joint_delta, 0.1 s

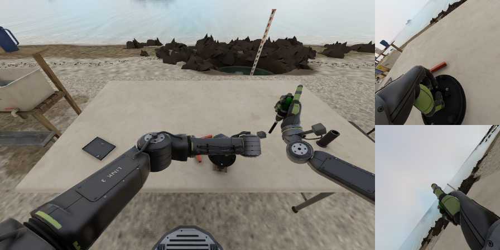R joints 27 72 -47 113 123 48 29, 552 -345 302, 81 54 20, 51 -84 22, 0, tips 68 94 80, 22 47 83, 6 36 71, -12 35 71, -28 43 74. L joints 70 -20 -94 63 34 -101 113, 466 -156 57, 6 3 -100, -87 -49 -7, 8, tips 18 -31 106, 18 -63 108, 7 -44 75, -10 -40 66, -21 -39 60. Torso joints 383. Base. Head 0 45. Camera 103 -4 594, 71 0 -71, 0 -100 0

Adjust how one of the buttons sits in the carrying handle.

R501501500501503499497500t495502500i500499498m500502498r500501497l500500498 L501505497511497502498502t501502501i500500500m500500500r500500500l500500500 B500500500
